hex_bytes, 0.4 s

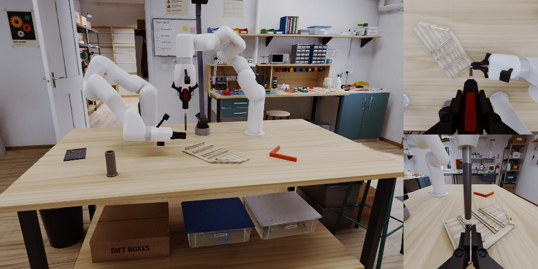R -104 389 1241, 98 11 17, 17 0 -98, 2. L -80 188 1249, 1 100 0, -98 0 -17, 28. Camera 1245, 0 30 96, 100 0 0

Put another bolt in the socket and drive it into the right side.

7FF7FC8167FF80C7F6FFF800802800800800801FFB
